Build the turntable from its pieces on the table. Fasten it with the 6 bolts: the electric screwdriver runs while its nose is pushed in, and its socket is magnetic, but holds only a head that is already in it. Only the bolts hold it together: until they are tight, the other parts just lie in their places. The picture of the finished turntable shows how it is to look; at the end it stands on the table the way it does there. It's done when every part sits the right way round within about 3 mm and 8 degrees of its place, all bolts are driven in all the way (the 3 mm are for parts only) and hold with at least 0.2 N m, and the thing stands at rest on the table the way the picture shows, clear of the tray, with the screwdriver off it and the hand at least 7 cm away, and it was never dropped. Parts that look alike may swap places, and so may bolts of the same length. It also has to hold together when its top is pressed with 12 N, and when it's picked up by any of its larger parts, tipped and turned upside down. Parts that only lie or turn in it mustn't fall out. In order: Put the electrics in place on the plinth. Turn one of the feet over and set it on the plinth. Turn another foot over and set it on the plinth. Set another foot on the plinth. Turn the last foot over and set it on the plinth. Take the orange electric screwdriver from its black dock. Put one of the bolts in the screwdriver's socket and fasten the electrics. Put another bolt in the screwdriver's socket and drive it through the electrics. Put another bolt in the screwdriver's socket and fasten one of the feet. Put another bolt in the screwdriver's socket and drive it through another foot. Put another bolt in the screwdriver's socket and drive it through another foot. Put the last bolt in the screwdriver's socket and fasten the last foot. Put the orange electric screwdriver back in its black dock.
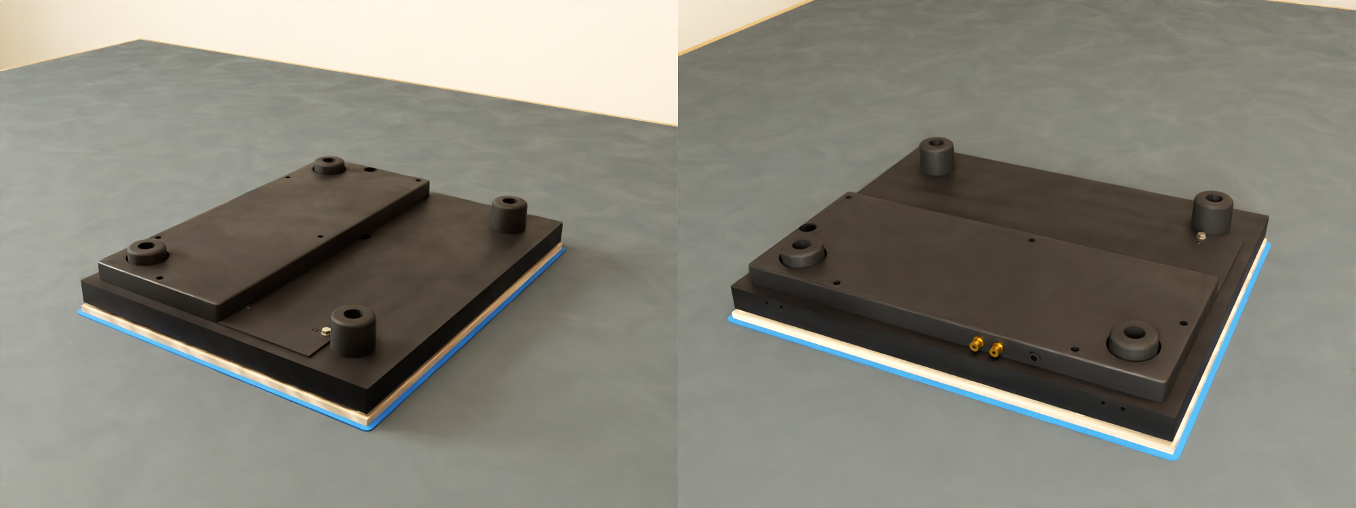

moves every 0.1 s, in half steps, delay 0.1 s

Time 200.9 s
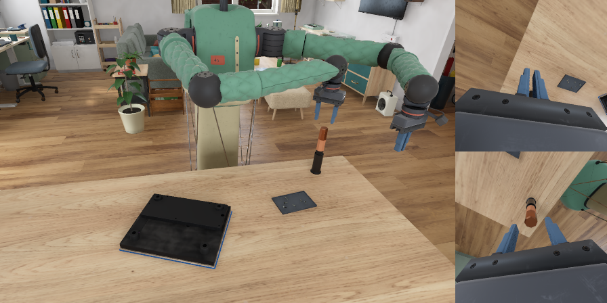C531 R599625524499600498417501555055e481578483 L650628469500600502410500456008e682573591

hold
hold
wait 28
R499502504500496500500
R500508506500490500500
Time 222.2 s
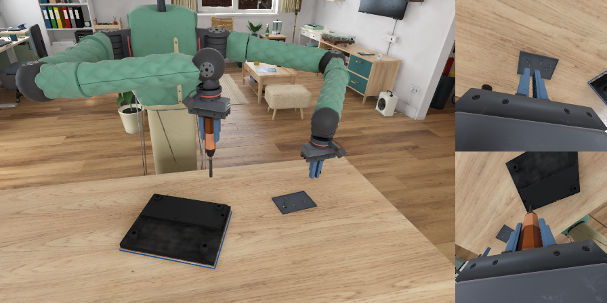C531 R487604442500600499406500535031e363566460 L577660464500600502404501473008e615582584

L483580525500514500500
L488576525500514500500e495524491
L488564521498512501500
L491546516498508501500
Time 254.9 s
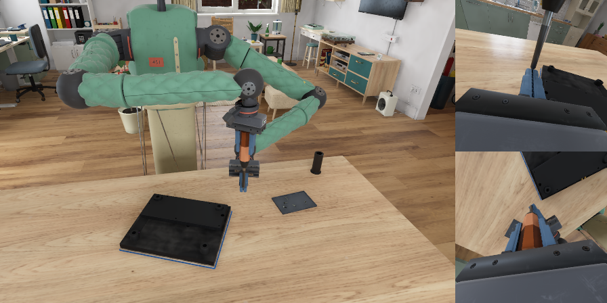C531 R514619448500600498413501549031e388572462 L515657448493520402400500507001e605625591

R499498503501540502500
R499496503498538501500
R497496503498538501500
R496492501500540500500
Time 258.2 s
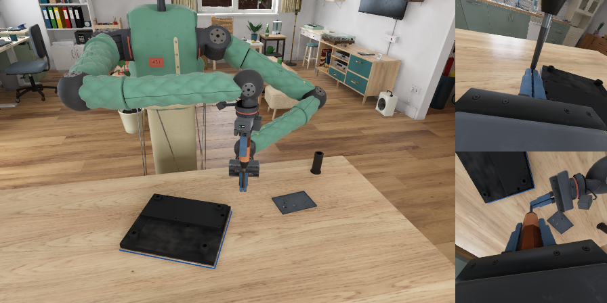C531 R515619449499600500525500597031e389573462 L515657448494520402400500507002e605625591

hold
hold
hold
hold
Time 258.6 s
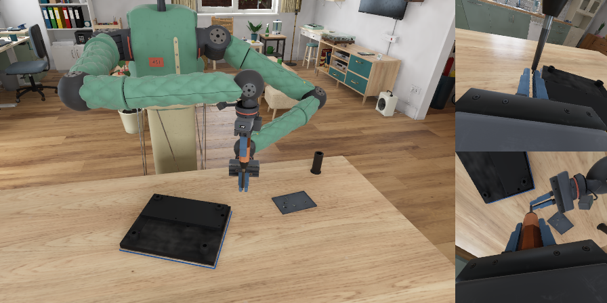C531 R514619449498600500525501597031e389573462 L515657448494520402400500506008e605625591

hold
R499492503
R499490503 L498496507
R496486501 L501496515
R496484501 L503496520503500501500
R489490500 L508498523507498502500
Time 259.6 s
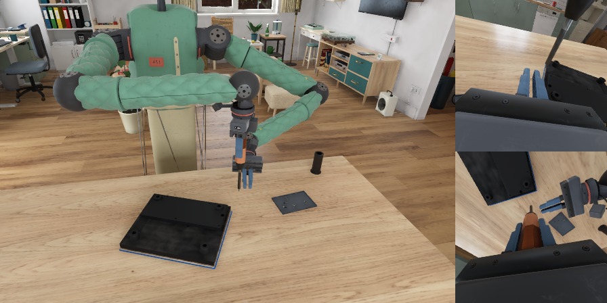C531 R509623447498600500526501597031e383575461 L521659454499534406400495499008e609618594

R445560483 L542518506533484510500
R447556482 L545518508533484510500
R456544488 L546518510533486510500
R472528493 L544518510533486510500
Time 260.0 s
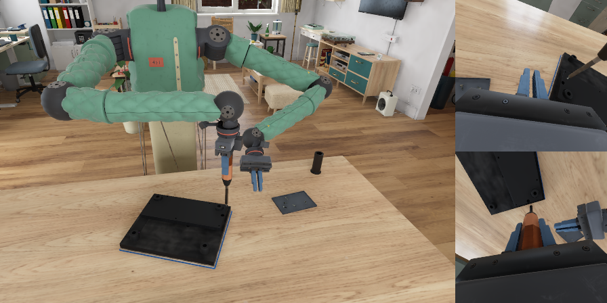C531 R498636443498600500525500597031e374582461 L532664456506557418402489485008e611611594

R481514494 L541516509533484510500
R490506497 L543516508533484510500e503476478
R494500500 L543516508533486510500
R496498501 L543516508533486510500
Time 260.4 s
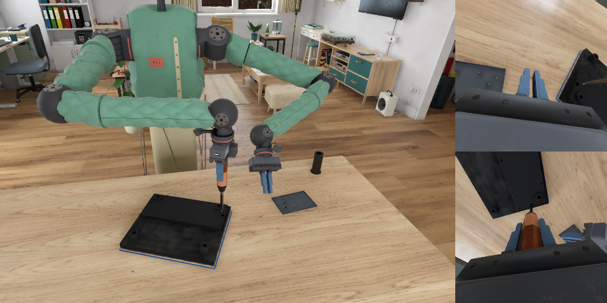C531 R497638442498600500525501597031e372584461 L541668457509573433405487473008e613605592

L539514510533484510500
R496496501 L542514511533484510500
R496496501 L540514511533486510500
L540514511533486510500
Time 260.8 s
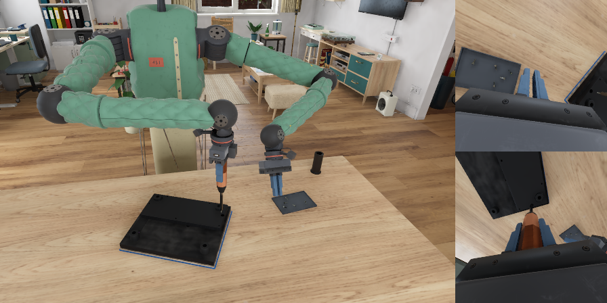C531 R496639441498600500525501597031e371584461 L550672459509588453409488460008e613602589

R499496503 L540514511533484510500
L540514511533484510500
L538514512532486508500
L541514513532486508500e490502465
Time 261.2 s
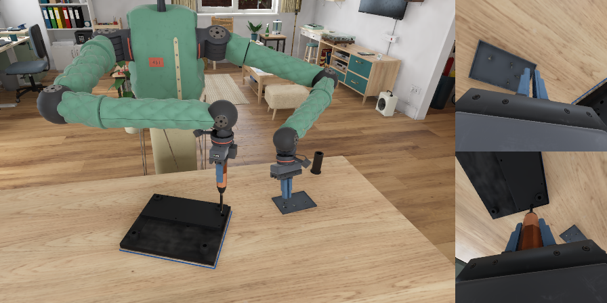C531 R496639442498600500525501597031e371584461 L558676461506597476415492448008e612602586

L540514511532486508500
L536508511529486509500
L525508512524488509500
L516504509517492505500
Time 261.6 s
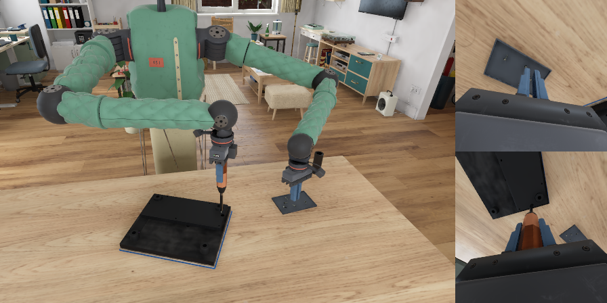C531 R496639441498600500525501597031e371584461 L566679463501600497421499439008e611601582

L508500506509496501500
hold
L501496502
hold
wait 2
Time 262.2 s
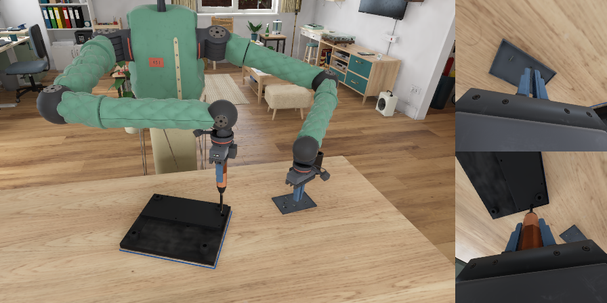C531 R496639442498600500525501597031e371584461 L568680463500600501422501437008e611602581

hold
L498496501
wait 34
R499498503
R499502503
R499506503
R499506503
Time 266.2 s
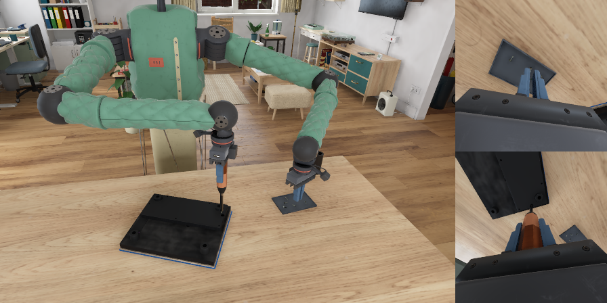C531 R497640442498600500525501597031e372584461 L568680463500600501422501437008e611602581

R501506502
R501504502
R501504502
R499504503
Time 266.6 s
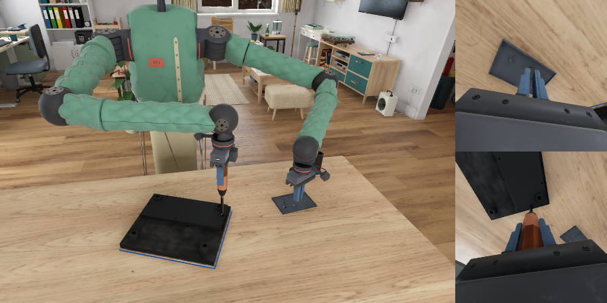C531 R497642442498600500525500597031e372586461 L568680463500600501422501437008e611602581

R499504503
R499502503
hold
R497498503
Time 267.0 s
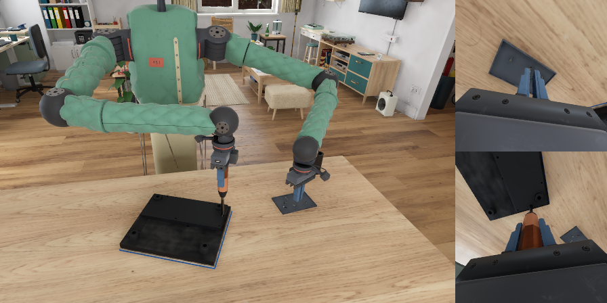C531 R497644442498600500525500597031e372586462 L568680463500600501422501437008e611602581

hold
R496498501
R496498501
R498500501
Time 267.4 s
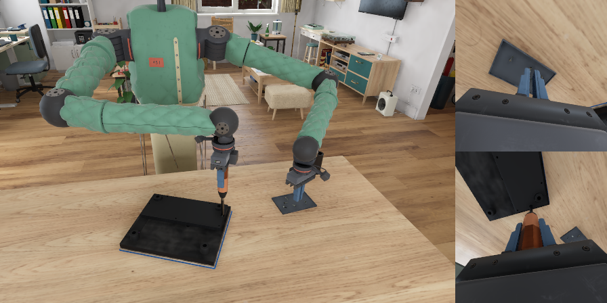C531 R497645442498600500525501597031e372587462 L568680463500600501422501437008e611602581

R499500503
R497494503
R497492503
hold
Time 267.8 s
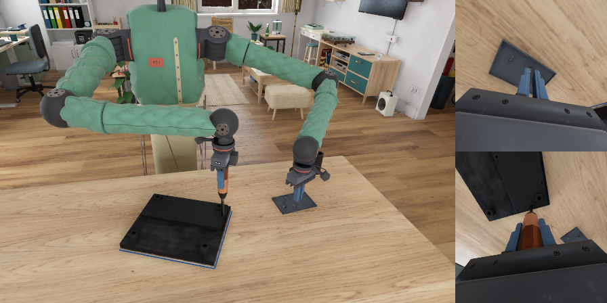C531 R497645442498600500525501597031e372587462 L568680463500600501422501437008e611602581

hold
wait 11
R499496503
R499498503
R498502501
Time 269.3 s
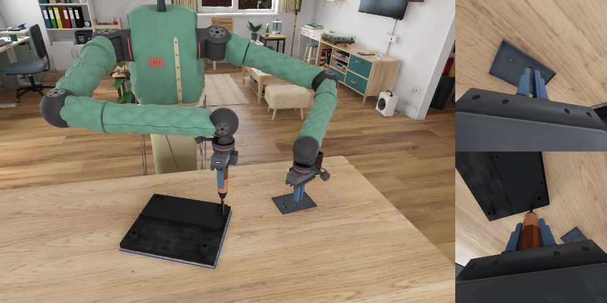C531 R497645442498600500525501597031e372587462 L568680463500600501422501437008e611602581

R497494503
R498494501
hold
hold
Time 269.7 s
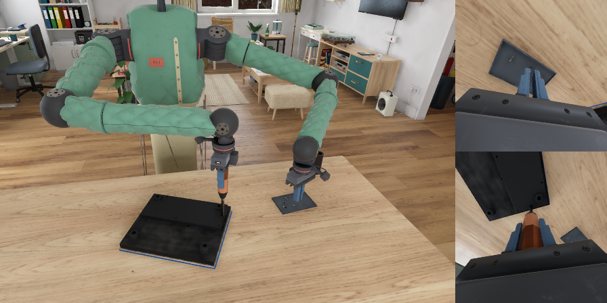C531 R497645442498600500525501597031e372587462 L568680463500600501422501437008e611602581

R497494503
hold
hold
hold
hold
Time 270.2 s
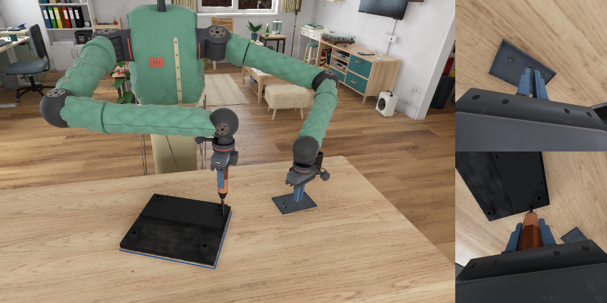C531 R497645442498600500525501597031e372587462 L568680463500600501422501437008e611602581

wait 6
R498496501
R498498501
R497500503
R497500503
R496500501
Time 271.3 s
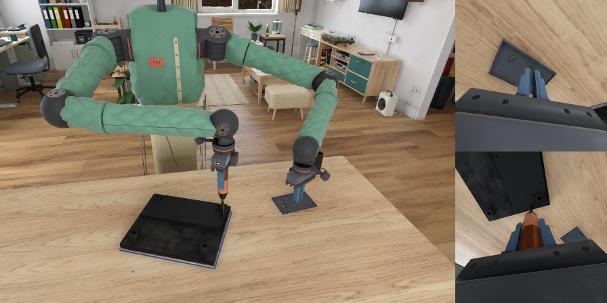C531 R497646442498600500525501597031e372587462 L568680463500600501422501437008e611602581

R498498501
hold
R499496503
hold
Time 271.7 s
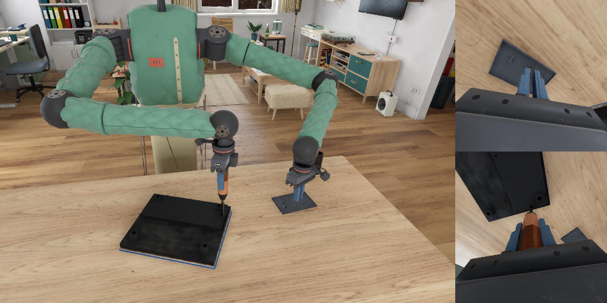C531 R497647442498600500525500597031e372588462 L568680463500600501422501437008e611602581

hold
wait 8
R496498501
R496504501
R496508501
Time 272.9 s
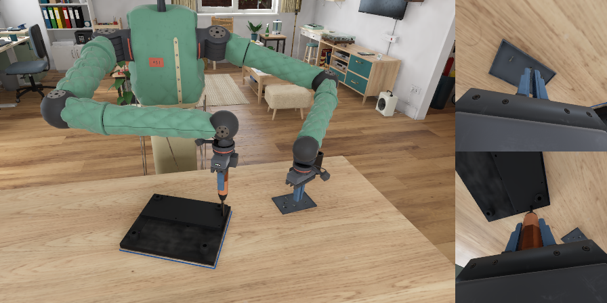C531 R497647442498600500525500597031e372588462 L568680463500600501422501437008e611602581

hold
R499506503
R499506503
hold
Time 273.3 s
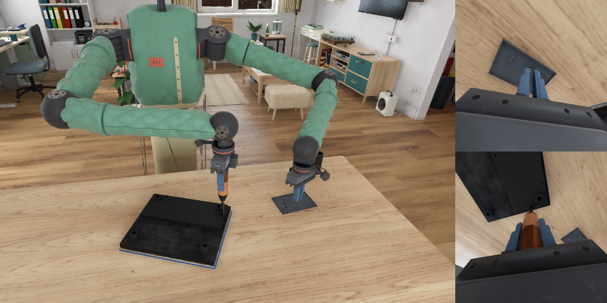C531 R497648442498600500525501597031e373588462 L568680463500600501422501437008e611602581

R496504501
hold
hold
hold
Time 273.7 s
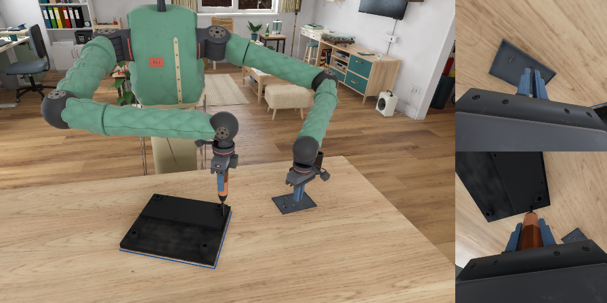C531 R497648442498600500525500597031e372589462 L568680463500600501422501437008e611602581

hold
R497506503
hold
hold
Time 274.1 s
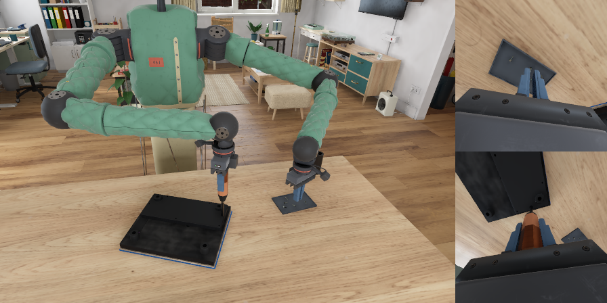C531 R497648442498600500525501597031e372589462 L568680463500600501422501437008e611602581

R496506501
hold
hold
hold
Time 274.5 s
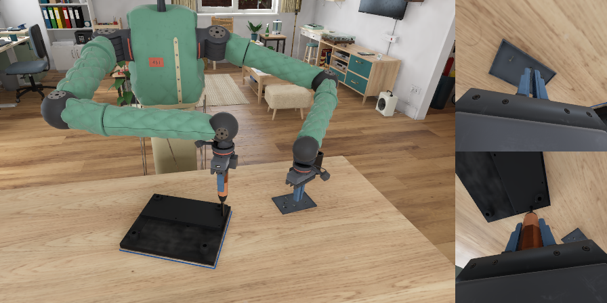C531 R497648442498600500525500597031e372589462 L568680463500600501422501437008e611602581

R497506503
hold
hold
hold
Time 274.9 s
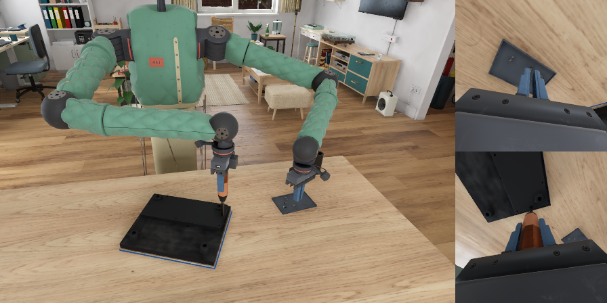C531 R497648442498600500525500597031e372589462 L568680463500600501422501437008e611602581

R497506503
hold
hold
R496506501
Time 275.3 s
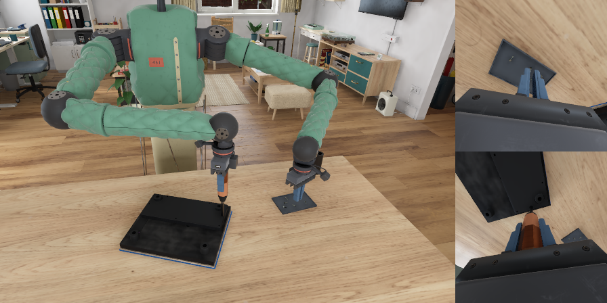C531 R497649442498600500525501597031e372589462 L568680463500600501422501437008e611602581

hold
hold
R499506503
hold
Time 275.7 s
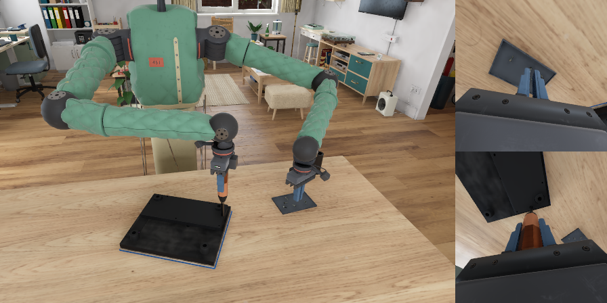C531 R497649442498600500525500597031e372589462 L568680463500600501422501437008e611602581

R497506503
hold
hold
hold
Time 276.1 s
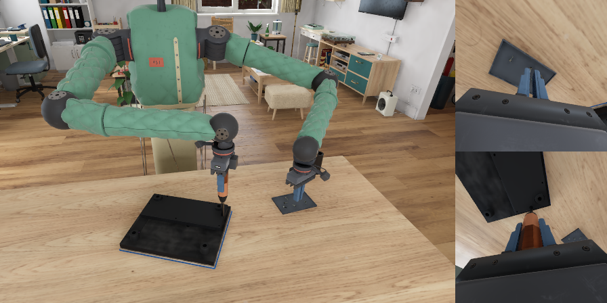C531 R497649442498600500525500597031e372589462 L568680463500600501422501437008e611602581

R497506503
hold
hold
R496506501
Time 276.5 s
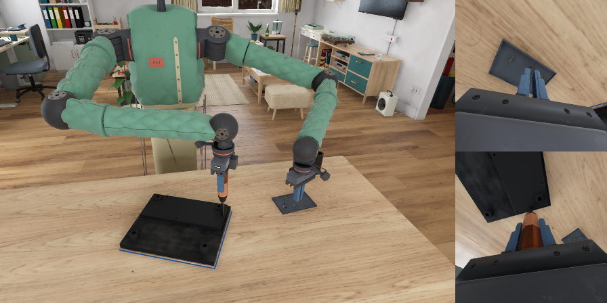C531 R497649442498600500525501597031e372589462 L568680463500600501422501437008e611602581

hold
hold
hold
R499506503
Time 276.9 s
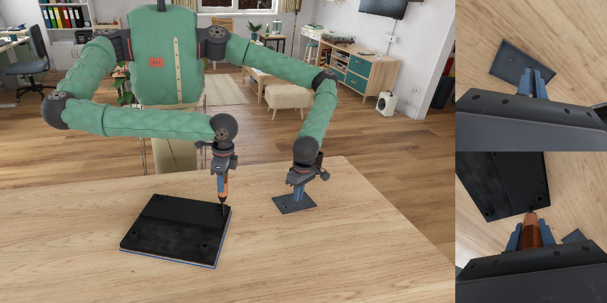C531 R497649442498600500525500597031e372589462 L568680463500600501422501437008e611602581

hold
hold
hold
hold
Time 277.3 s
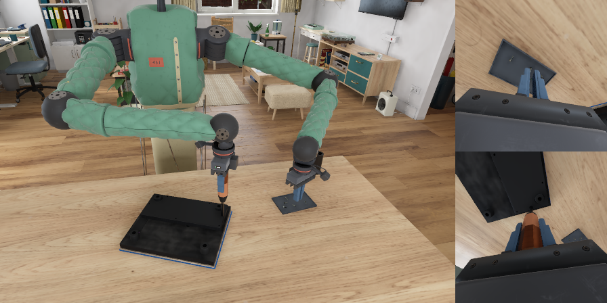C531 R497649442498600500525500597031e373589462 L568680463500600501422501437008e611602581

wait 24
L497498503
L495502504
L492510507
L489520512
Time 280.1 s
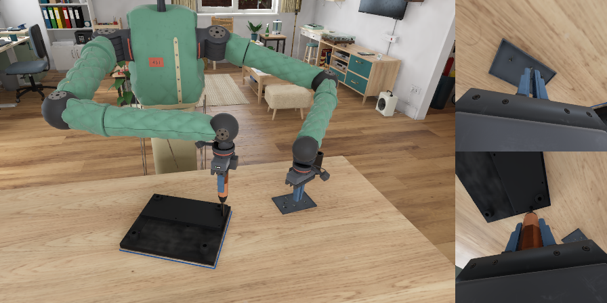C531 R497649442498600500525500597031e373589462 L567680464500600501422501437008e611602581

L488528515
L488528515
L489522512
L493516509
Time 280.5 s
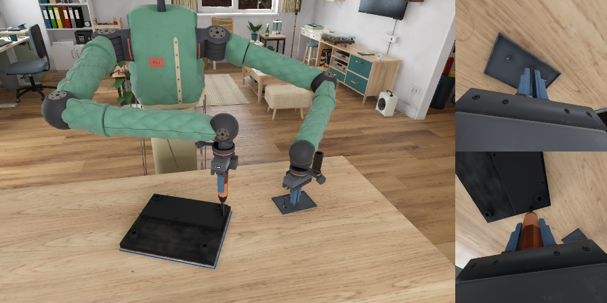C531 R497649442498600500525500597031e373589462 L565686466500600501422501437008e610604582

L496510506
L497508503
L499504503
L498502501
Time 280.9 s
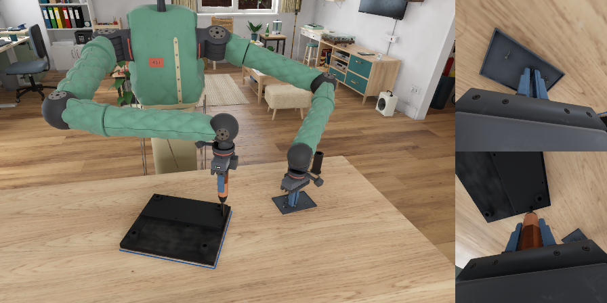C531 R497649442498600500525500597031e373589462 L564689467500600501422501437008e610605582

hold
hold
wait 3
L498498501500500500492
hold
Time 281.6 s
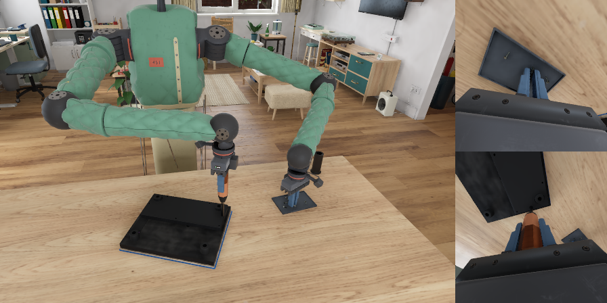C531 R497649442498600500525500597031e373589462 L565689467500600501422501437008e610605582

hold
hold
L499498503
hold
hold
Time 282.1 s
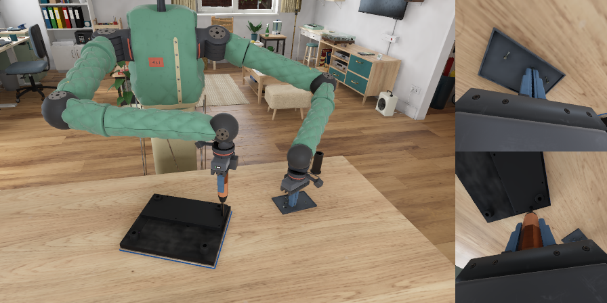C531 R497649442498600500525500597031e373589462 L564689467500600501422500437002e610605582

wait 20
L498494501
R496502501 L496488501
R496494501 L496478501
R497484503 L496468501497500499500
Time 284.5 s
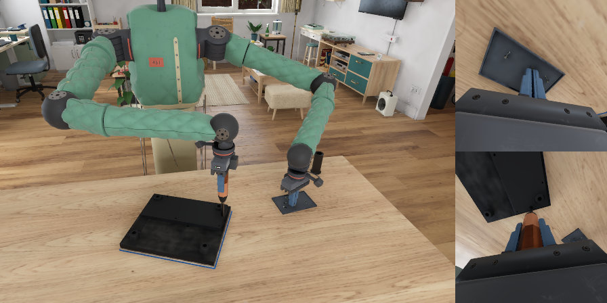C531 R497648442498600501525500597031e373589462 L564687467500600501422501437002e610605582

R499470504 L489462500493502498500
R504452505 L482462496486506496500
R512432509 L473468490479510495500
R519422512 L468474486474512492500
